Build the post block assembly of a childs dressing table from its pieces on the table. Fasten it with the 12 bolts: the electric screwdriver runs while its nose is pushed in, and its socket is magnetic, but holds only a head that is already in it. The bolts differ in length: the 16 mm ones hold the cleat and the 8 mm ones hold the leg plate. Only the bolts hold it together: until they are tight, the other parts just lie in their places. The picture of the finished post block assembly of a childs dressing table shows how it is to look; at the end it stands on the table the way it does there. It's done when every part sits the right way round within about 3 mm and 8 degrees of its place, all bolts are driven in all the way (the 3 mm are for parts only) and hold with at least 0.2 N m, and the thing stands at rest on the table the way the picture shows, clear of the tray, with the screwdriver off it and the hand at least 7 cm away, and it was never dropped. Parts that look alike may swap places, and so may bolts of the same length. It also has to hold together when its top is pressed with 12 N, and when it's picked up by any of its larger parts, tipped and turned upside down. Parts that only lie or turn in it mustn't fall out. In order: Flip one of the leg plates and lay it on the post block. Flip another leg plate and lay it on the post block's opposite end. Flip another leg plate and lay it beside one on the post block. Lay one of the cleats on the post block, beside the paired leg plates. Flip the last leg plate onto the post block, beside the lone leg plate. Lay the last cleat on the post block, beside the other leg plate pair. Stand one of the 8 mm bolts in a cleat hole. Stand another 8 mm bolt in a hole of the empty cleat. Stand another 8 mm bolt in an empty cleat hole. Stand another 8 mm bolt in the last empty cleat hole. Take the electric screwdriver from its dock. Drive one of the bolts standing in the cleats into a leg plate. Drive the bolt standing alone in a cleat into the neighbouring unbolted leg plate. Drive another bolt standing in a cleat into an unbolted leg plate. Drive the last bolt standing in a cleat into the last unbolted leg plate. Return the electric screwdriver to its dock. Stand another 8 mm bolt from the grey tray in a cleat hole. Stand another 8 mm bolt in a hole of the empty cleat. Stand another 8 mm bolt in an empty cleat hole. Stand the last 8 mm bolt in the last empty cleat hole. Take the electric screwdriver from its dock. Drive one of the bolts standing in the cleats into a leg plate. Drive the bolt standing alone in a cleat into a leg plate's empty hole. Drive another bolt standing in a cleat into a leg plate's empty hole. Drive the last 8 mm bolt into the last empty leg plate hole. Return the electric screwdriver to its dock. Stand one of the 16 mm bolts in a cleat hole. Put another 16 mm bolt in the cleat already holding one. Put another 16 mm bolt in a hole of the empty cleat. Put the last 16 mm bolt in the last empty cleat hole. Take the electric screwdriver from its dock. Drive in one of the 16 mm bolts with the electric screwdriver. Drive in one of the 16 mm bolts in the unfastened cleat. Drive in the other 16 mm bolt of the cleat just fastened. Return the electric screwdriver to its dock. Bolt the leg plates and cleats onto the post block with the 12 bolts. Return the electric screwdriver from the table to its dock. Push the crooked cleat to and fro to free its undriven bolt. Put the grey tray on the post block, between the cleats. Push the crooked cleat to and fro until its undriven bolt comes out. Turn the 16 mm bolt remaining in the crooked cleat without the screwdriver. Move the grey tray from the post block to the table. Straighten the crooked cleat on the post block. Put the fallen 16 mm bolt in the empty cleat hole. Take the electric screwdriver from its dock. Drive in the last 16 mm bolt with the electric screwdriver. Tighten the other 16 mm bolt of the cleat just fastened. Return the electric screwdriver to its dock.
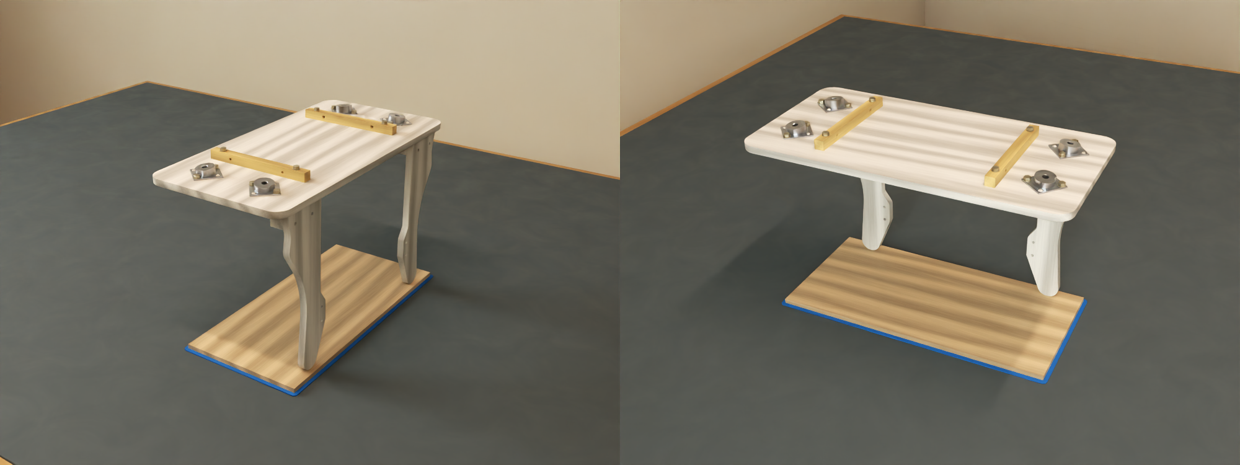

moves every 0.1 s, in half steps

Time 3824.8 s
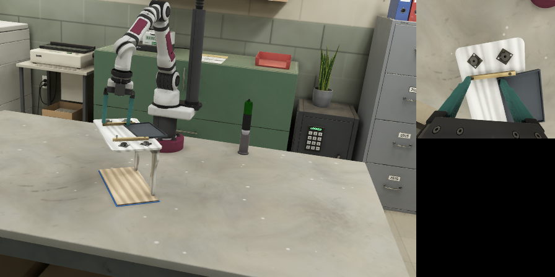C519 R431616617492600500598508517069

hold
hold
hold
R500500497
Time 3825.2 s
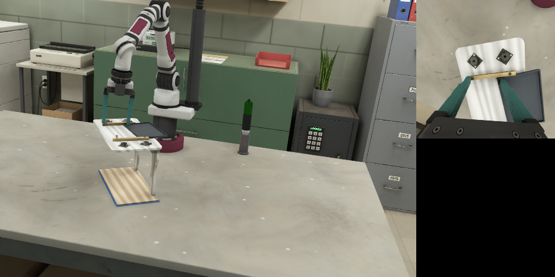C519 R431616617492600500598508517068

hold
hold
hold
hold
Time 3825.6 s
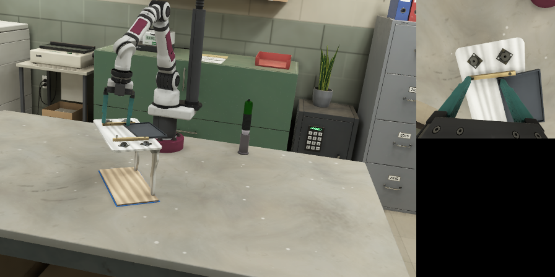C519 R431616617492600500598508516068

hold
hold
hold
hold
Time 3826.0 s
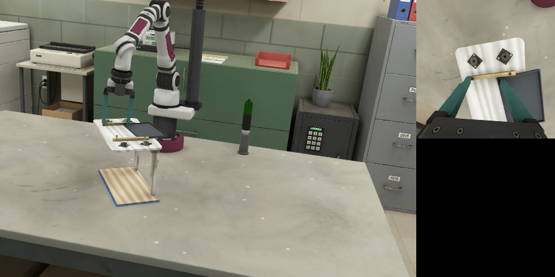C519 R431616617492600500598508516068

hold
hold
hold
hold
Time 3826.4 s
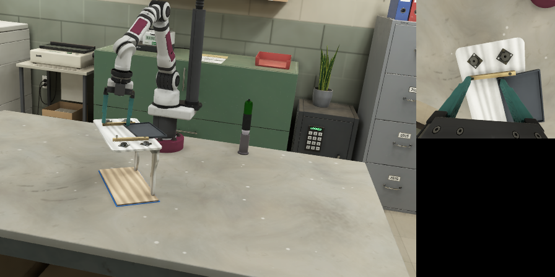C519 R431616617492600500598508517068

hold
hold
hold
hold
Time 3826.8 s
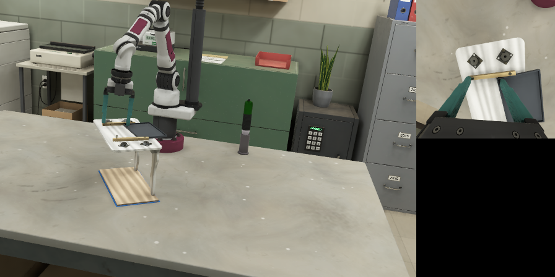C519 R431616617492600500598508517068

hold
hold
hold
hold
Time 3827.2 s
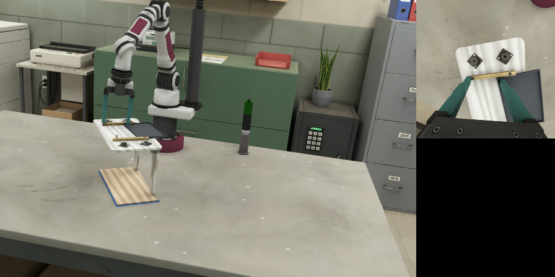C519 R431616617492600500598508517068

hold
hold
hold
hold
